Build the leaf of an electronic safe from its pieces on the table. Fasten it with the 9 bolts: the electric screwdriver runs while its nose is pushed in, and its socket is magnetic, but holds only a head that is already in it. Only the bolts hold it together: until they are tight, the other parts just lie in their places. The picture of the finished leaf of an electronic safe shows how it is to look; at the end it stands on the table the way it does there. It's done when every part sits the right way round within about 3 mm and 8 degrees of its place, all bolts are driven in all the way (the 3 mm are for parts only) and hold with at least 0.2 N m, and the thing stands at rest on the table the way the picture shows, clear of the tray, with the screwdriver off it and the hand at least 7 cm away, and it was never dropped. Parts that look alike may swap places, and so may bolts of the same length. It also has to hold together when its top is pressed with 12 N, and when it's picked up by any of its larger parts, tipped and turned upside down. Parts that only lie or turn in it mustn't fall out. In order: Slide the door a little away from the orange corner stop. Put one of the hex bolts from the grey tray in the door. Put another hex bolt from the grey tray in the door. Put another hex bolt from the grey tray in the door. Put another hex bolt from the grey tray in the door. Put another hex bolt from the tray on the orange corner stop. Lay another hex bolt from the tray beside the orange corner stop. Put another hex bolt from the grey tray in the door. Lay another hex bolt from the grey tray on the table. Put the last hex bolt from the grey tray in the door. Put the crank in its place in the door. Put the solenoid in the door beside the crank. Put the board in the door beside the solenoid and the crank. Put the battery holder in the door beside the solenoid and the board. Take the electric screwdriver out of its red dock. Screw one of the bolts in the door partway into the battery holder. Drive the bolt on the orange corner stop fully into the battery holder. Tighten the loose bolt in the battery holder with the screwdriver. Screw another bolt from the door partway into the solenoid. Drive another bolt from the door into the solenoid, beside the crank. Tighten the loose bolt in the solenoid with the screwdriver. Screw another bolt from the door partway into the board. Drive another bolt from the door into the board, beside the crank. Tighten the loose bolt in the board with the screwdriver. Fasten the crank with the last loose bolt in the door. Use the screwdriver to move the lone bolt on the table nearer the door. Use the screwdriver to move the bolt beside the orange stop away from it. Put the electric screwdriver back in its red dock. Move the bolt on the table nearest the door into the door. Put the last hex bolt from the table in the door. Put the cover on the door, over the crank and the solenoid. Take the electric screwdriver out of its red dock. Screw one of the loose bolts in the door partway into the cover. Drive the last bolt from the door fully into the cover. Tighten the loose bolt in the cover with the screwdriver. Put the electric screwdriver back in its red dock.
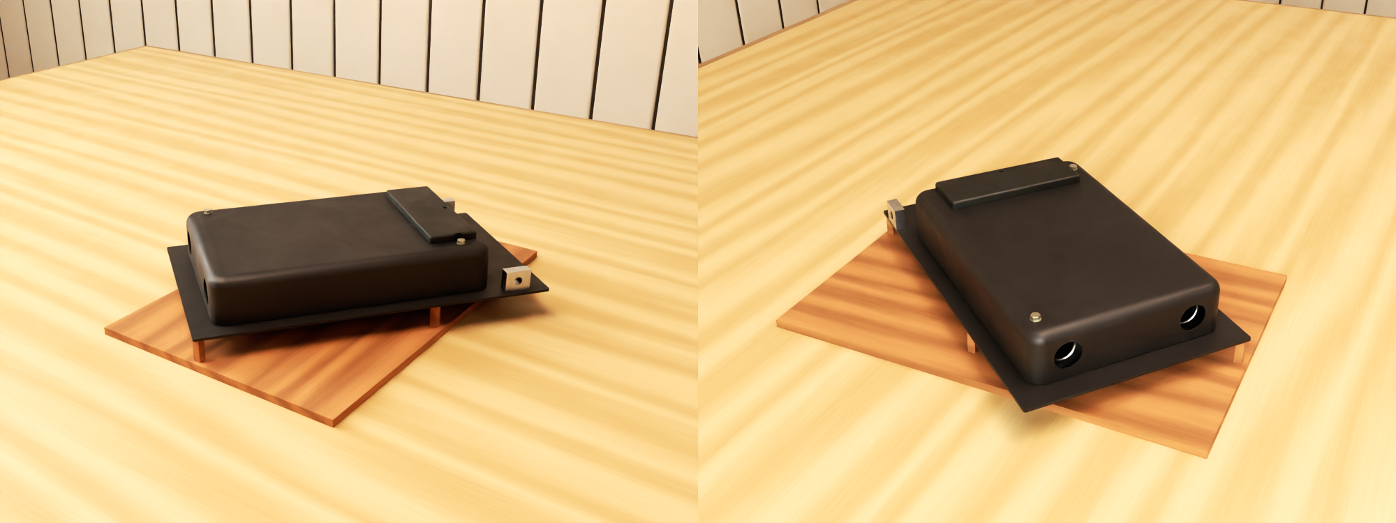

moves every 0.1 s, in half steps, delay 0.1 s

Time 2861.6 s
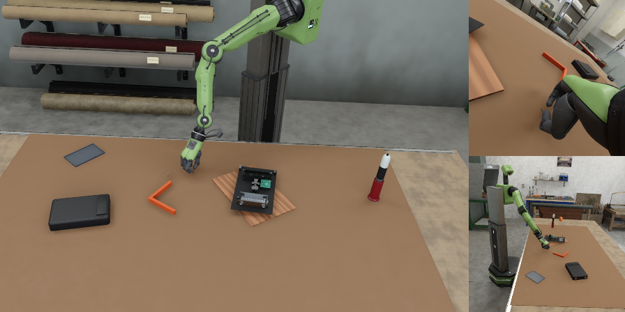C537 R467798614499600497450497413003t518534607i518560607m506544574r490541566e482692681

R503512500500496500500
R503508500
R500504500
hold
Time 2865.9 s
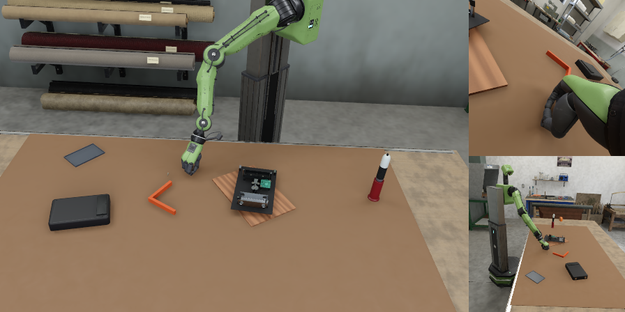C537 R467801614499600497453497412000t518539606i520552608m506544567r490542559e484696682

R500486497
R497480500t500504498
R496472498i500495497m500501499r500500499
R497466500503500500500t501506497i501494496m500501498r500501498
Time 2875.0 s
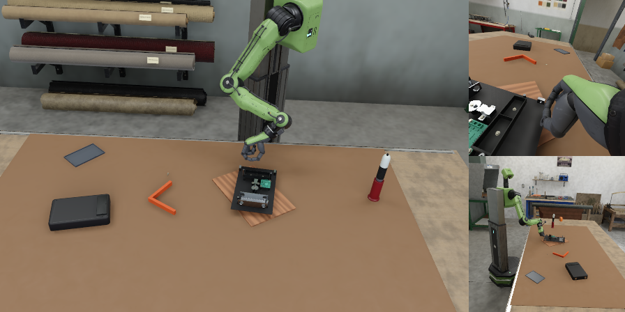C537 R528786619491591459401496513000t518539606i520551608m506545563r490543555e505729682

hold
Rt501506497
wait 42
R500502500
R501510502502500499500
R503518500502500496500
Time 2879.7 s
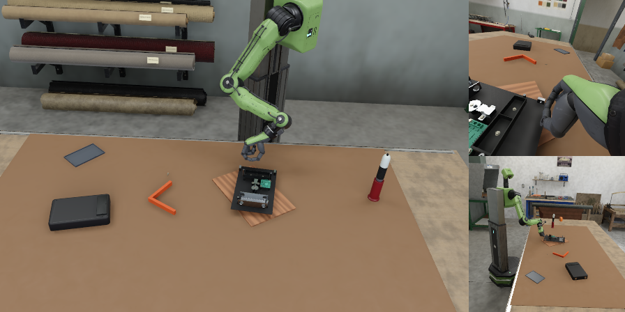C537 R528786619491591459401496513000t519539606i520551608m506545563r490543555e505729682

R503524498504500495500
R503524498
R503520498502502496500t500506497
R502516499502502496500
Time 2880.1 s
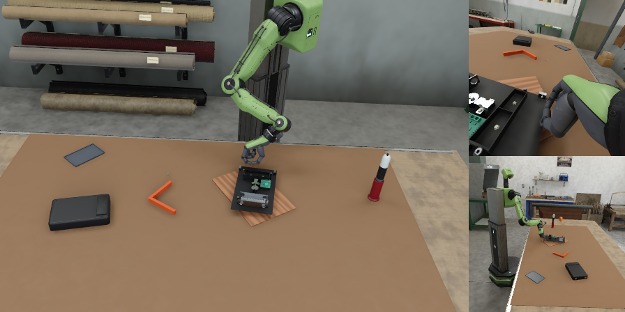C537 R528791619493592460401498513000t518539606i520551608m506545563r490543555e506730683

R500514500
R500512500
R500510500
R500508500502500499500
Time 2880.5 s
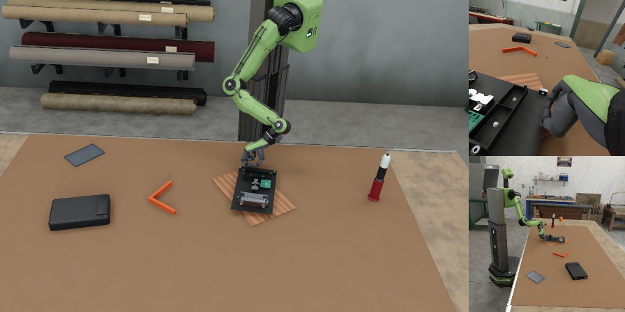C537 R528794618494592461401500514000t518539606i520551608m506545563r490543555e508732683

hold
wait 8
R500502500
hold
hold
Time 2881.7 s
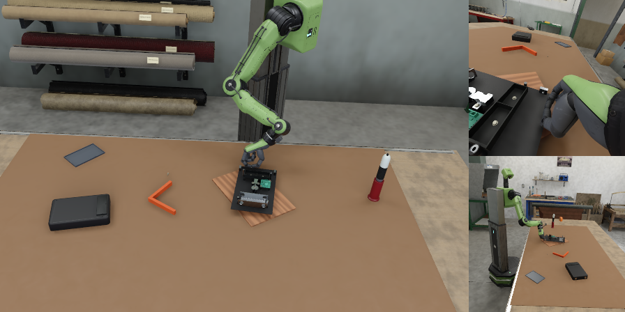C537 R528795618494592461401500514000t518539606i520551608m506545563r490543555e508732683

R498502501
hold
hold
R498502501502500499500
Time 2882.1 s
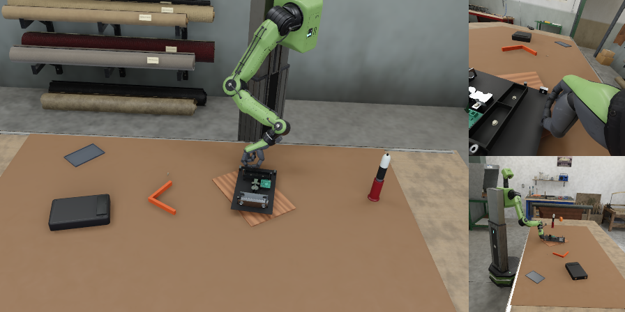C537 R528795618495592461401500514000t518539606i520551608m506545563r490543555e508732683

hold
hold
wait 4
R498500501
R500498500
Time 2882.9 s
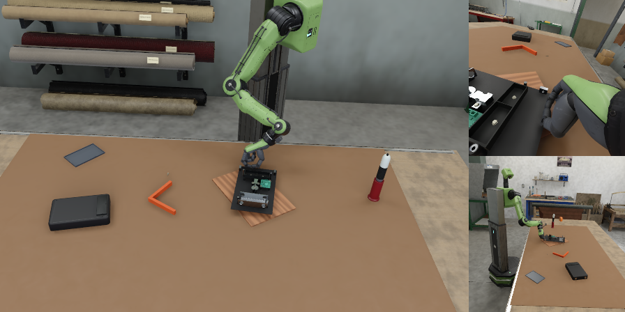C537 R528795619495592461401500514000t519539606i520551608m506545563r490543555e508732683

R500498500500500500500
R499498498
R498498497
R499498496
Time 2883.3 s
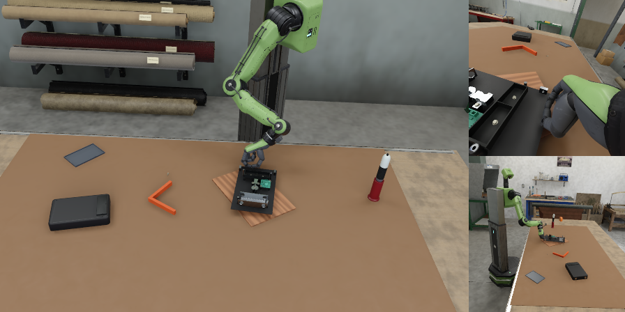C537 R528795618495592461401500514000t518539606i520551608m506545563r490543555e508732683

R499498496
R498500494
hold
hold
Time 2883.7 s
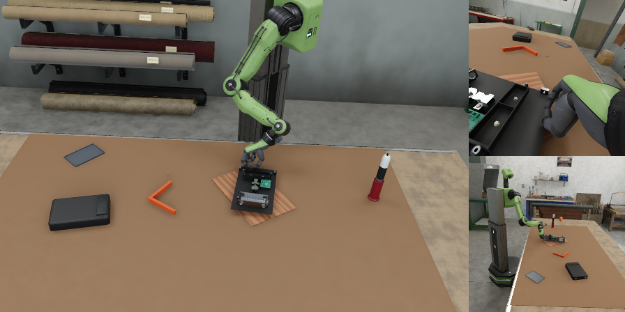C537 R528794618494592461401500514000t517539606i520551608m506545563r490543555e508732683

R500500497
hold
hold
hold
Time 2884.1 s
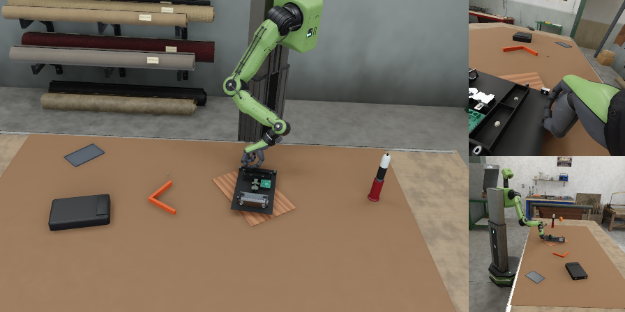C537 R528794617494592461401500514000t517539606i520552608m506545563r490543555e508732683

hold
Rt502505498
Rt501502499i500497498
Rt500499500i500501500
Rt500498500i500502500
Rt500497500i500503500
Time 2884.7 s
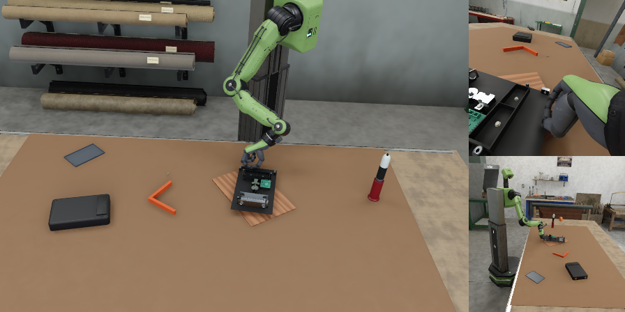C537 R528794617494592461401500514000t518538606i520552608m506545563r490543555e508732683

Rt500499500i500504500m500499503r500499503
hold
Rt500501500i499502500m500499505r500499505
Rm500500506r500499505
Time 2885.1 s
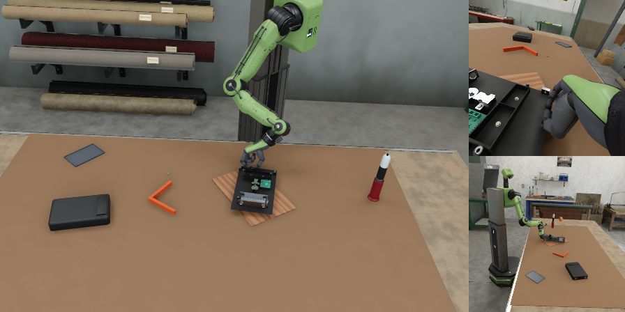C537 R528794617494592461401500514000t518537606i520556608m506544566r490542558e508732683

Rm500500506r500499505
Rt500498500i500502500m500500502r500499504
Rt500496500i500503500m500500502r500499503
Rm500500502
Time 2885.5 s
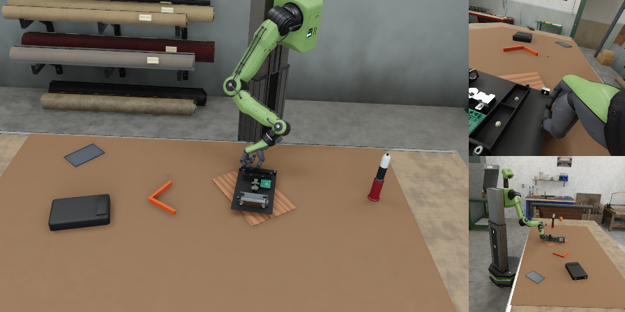C537 R528794617494592461401500514000t518536606i519558608m506543572r490540564e508732683

Ri499502500r500500501
hold
Rm500500501
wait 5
R500494500
R500486500500500500500
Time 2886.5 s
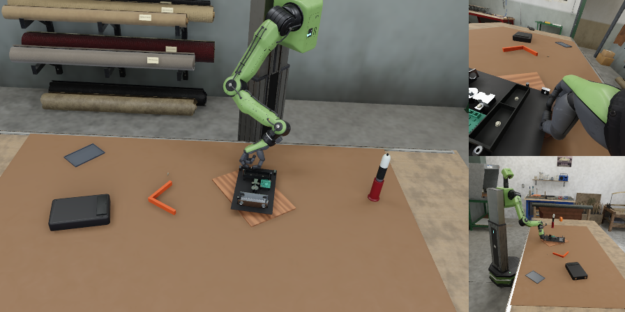C537 R528794617494592461401500514003t518534606i518560608m506543574r490540566e508732683

R502480506498500501500
R504478515
R503476528500498500500
R505472536500498500500
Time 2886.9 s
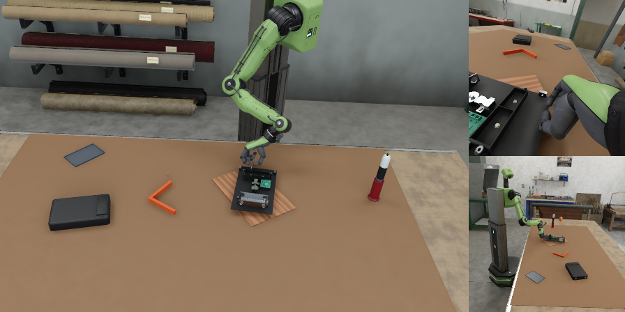C537 R529790620494592460401499513003t518534606i518560608m506543574r490540566e506730683

R506478531
R502488516
hold
hold
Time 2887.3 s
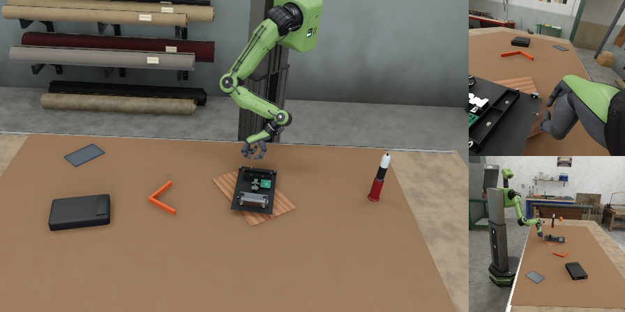C537 R529787624494591460401499513003t518534606i518560608m506543574r490540566e504730685

hold
R500500500
hold
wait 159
R512494496499498496500
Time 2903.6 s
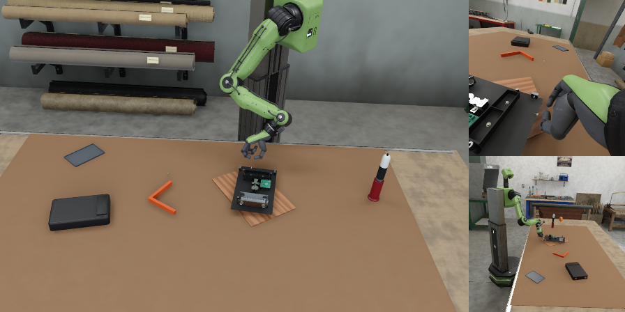C537 R529787624493591460401498513003t518534606i518560608m506543574r490540566e504730685

R531484491498496491500
R550472487496492488500
R563462484493488485500
R571456481492486483500
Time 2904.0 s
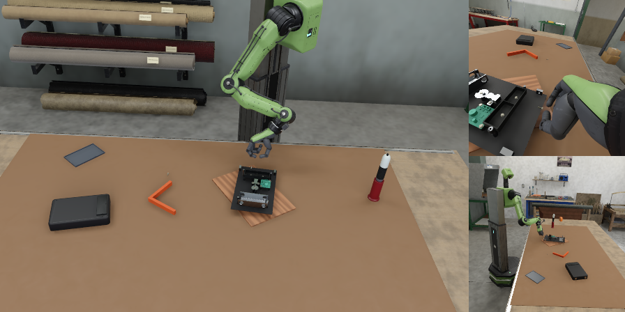C537 R537783622500591458400504509003t518534606i518560608m506543574r490540566e505730684

R577450482493486480500
R578448481493486480500
R578446481490484480500
R575440483490484480500
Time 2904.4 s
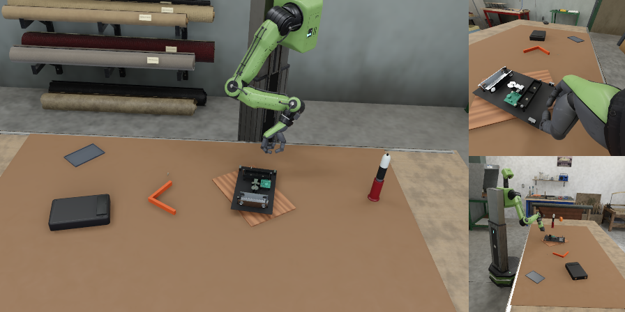C537 R553773618516587453402517498003t518534606i518560608m506543574r490540566e510732681

R573434487490484480500
R570432492488484481500
R565432496488482481500
R559432498487482483500
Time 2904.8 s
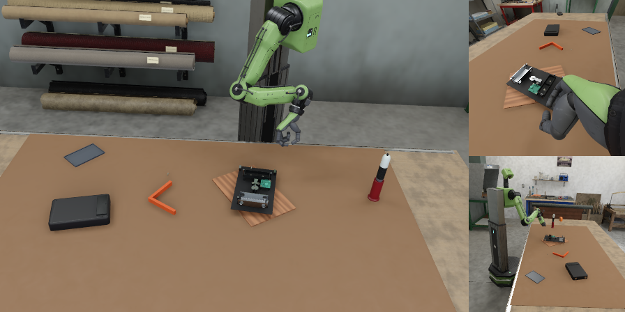C537 R569759615533579449406530485003t518534606i518560608m506543574r490540566e516734677

R556428500487484483500
R548432504488486484500e520496490
R539440505487486487500
R525458503491490492500
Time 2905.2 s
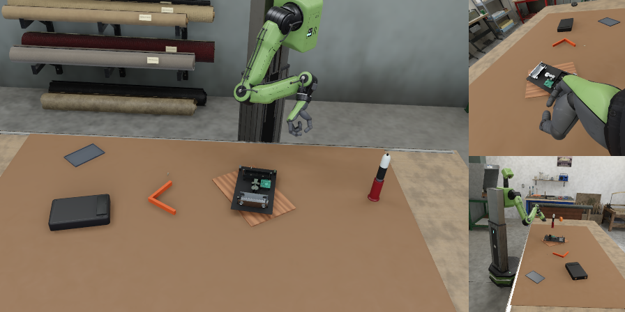C537 R580744615548570447412538472003t518534606i518560608m506543574r490540566e521734675

hold
R503496500
hold
hold
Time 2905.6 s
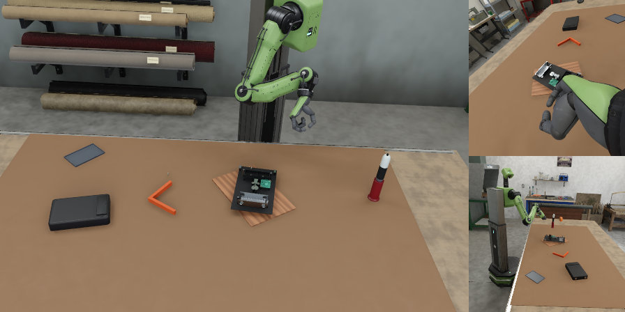C537 R582740616551568447414539468003t518534606i518560608m506543574r490540566e522734674

hold
B500500502
R506500501500498500500 B500500510
R517498499502494499500 B500500522
R533498500502490496500 B500500535
R541496502502488496500 B500500546
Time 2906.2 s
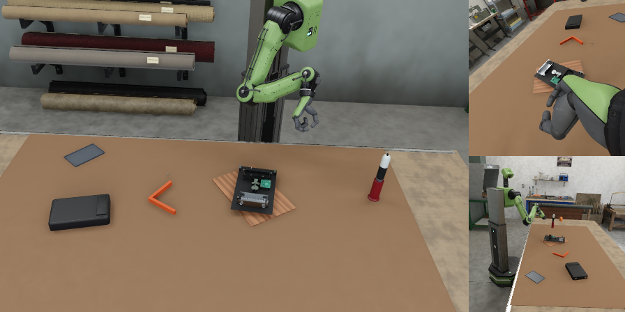C537 R590740616555567451417540462003t518534606i518560608m506543574r490540566e529735672

R541498503503486498500 B500500556
R539498506503488498500 B500500564
R534498508503488498500 B500500571
R530496510504490498500 B500500577
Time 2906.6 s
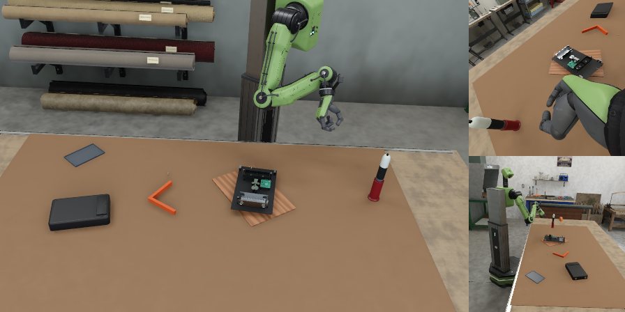C537 R616740622566567466428543446003t518534606i518560608m506543574r490540566e545737669

R525498511502492499500 B500500581
R518498508501494497500 B500500583
R511500507501496497500 B500500582
B500500579
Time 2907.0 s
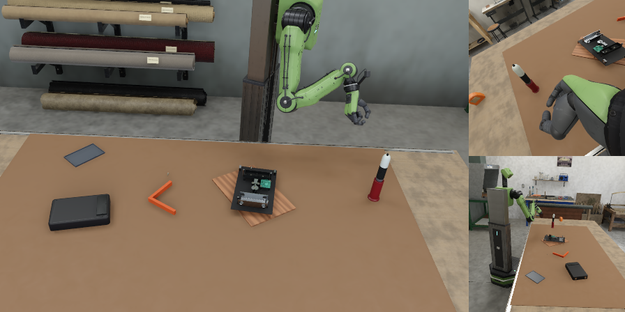C537 R654739642574567490449545427003t518534606i518560608m506543574r490540566e575739669

R496500499500500500500 B500500575
R491500495498502500500 B500500570
R487500489498506500500 B500500562
R484500484498508500500 B500500552
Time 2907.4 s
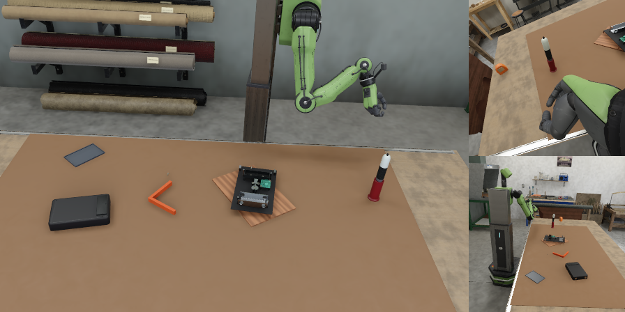C537 R674739662574567505465545418003t518534606i518560608m506543574r490540566e591739671

R478500480496510502500 B500500541
R473502477496512502500 B500500529
R472502474496514500500 B500500517
R471504471494514499500
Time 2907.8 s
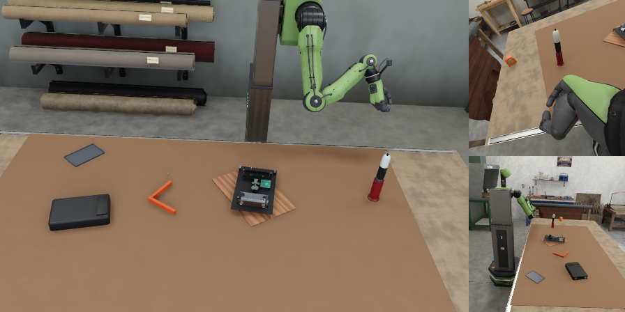C537 R680740669574567506468543415003t518534606i518560608m506543574r490540566e595737670

R471504473494512499500
R478502479496510500500
R487500488
R494500495498504502500
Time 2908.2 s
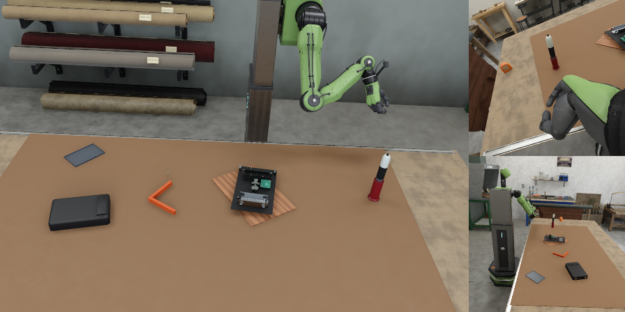C537 R675740664574567498461540417003t518534606i518560608m506543574r490540566e591734664

hold
hold
R500500500
hold
hold
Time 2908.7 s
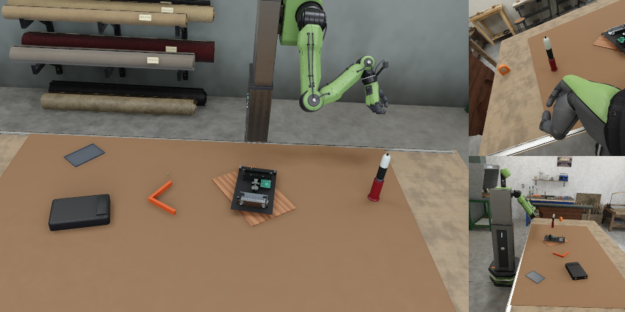C537 R674740664574568497460540417003t518534606i518560608m506543574r490540566e591734664

R500500500500500500500
hold
B497500500
B491500500
B483500500
B477500500
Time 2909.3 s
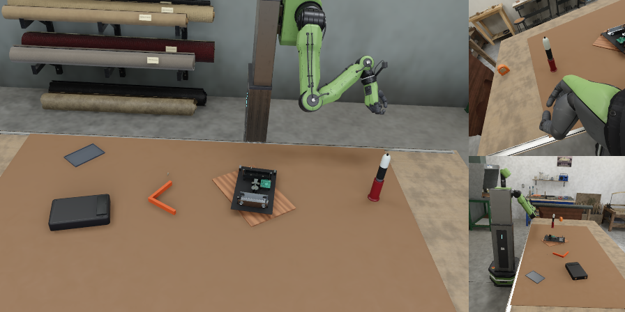C537 R673741663573568497460539417003t518534606i518560608m506543574r490540566e589734664

B470500500
B464500501
R500498502 B457500501
B452500501
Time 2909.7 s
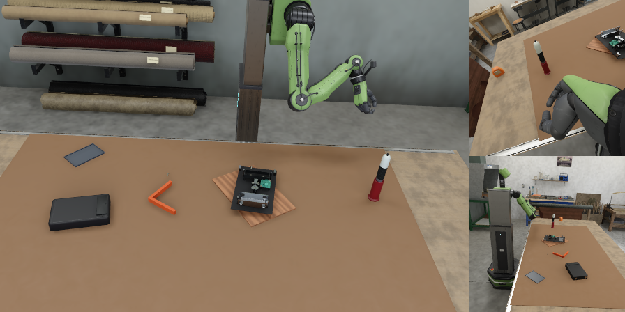C537 R660740663574568497460539417003t518534606i518560608m506543574r490540566e578734663

B447500500
B442500500
R498500500 B437500501
B434500501
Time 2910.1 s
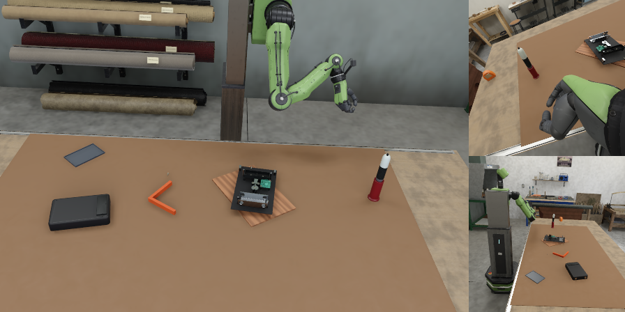C537 R637740664574568497460540417003t518534606i518560608m506543574r490540566e557734663

B431500501
B427500501
B425500501
B424500501
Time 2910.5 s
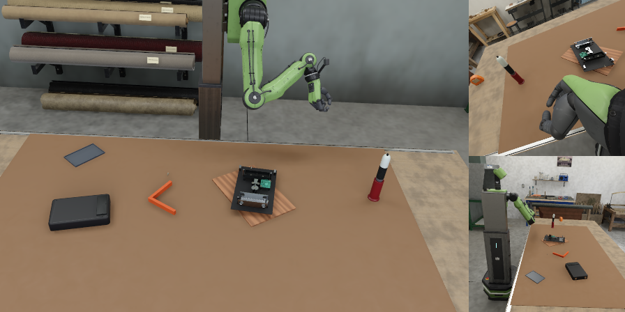C537 R604740664574568497460540417003t518534606i518560608m506543574r490540566e520734663

B423500501
B423500501
B423500501
B424500501
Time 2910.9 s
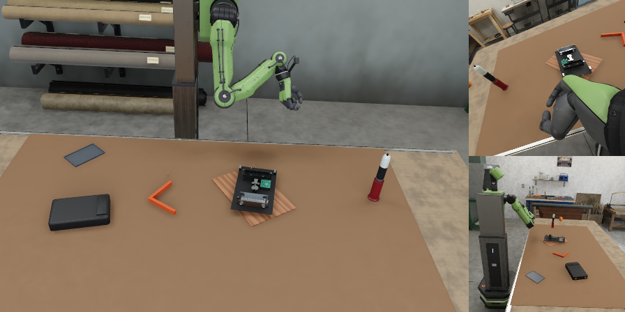C537 R572740663574568497461540417003t518534606i518560608m506543574r490540566e489734663

B426500501
B429500500
B432500500
B435500501
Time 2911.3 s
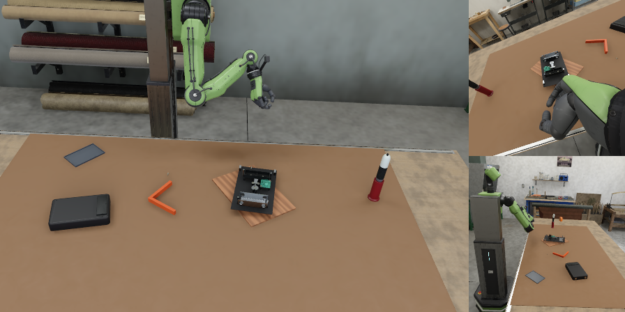C537 R546740663574567497461540417003t518534606i518560608m506543574r490540566e466734662

B439500501
B443500501
B449500500
B454500500
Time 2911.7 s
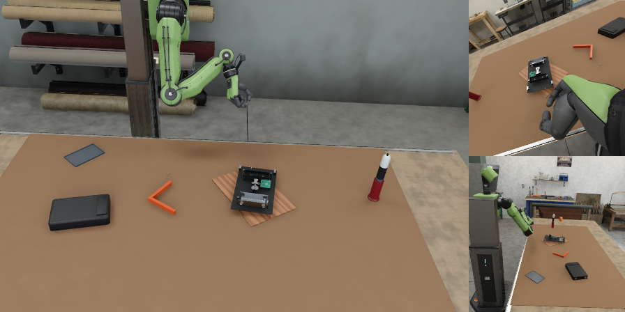C537 R519740663574567498461540417003t518534606i518560608m506543574r490540566e436734662

B460500500
B466500501
B473500501
B479500500
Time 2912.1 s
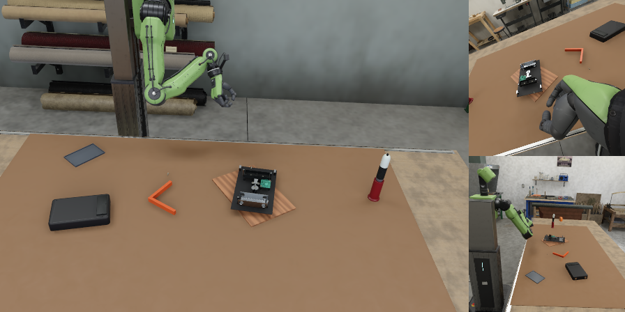C537 R506740663574567498461540417003t518534606i518560608m506543574r490540566e424734662

B486500500
hold
hold
hold
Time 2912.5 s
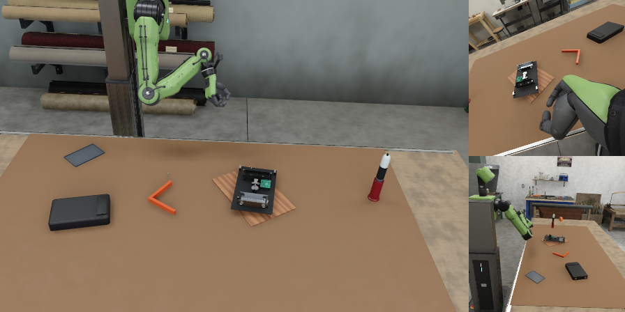C537 R501740663574567498461540417003t518534606i518560608m506543574r490540566e418734662

hold
hold
hold
hold
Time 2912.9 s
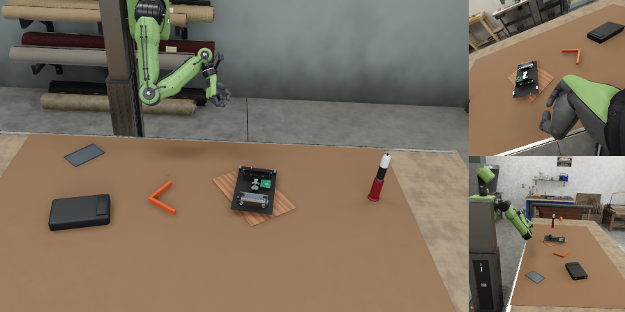C537 R501740663574568498461540417003t518534606i518560608m506543574r490540566e418734662

hold
hold
hold
hold
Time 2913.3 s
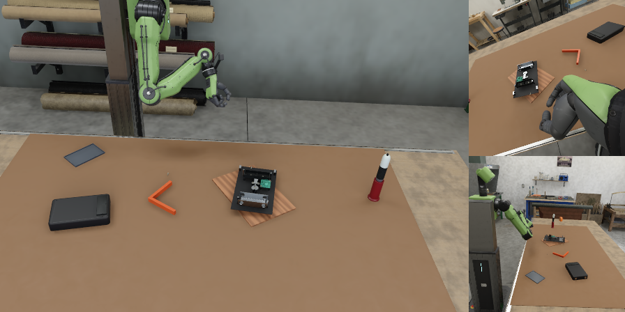C537 R501740663574568498461540417003t518534606i518560608m506543574r490540566e418734662

hold
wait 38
R500490500e500490500
R500474500e500474500
R500460500e500460500
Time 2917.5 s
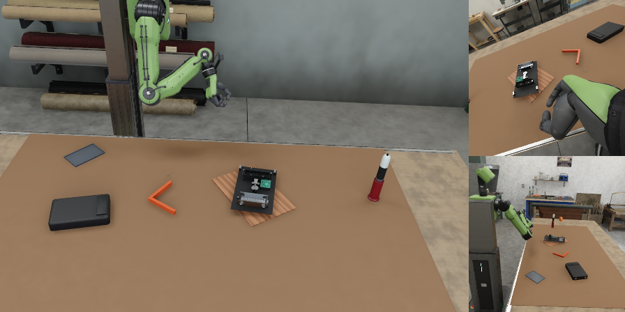C537 R501740663574568498461539417003t518534606i518560608m506543574r490540566e418733662

R500456500e498454500
R500462500e498460500
R500478500
hold
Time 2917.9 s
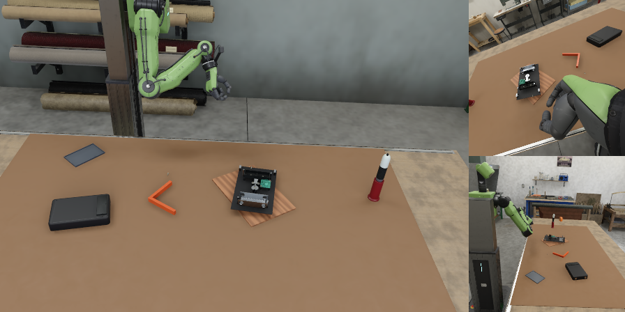C537 R501731663574567498461540417003t518534606i518560608m506543574r490540566e418725662

hold
hold
hold
hold
